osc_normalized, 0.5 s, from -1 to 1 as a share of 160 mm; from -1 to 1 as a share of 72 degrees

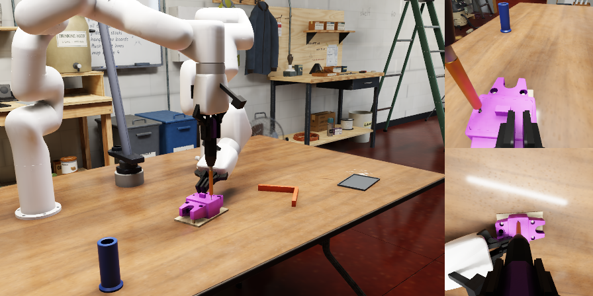R 435 30 252, 0 -2 -100, 21 -98 2, 32. L 373 49 77, 30 -84 -45, -94 -33 -1, 8. Camera 1303 -649 472, -75 62 -24, 64 77 -2

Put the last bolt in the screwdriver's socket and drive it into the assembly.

[0.019, 0.005, 0.002, 0.000, 0.000, 0.000, 1.00, 0.000, 0.000, 0.000, 0.000, 0.000, 0.000, 0.80]
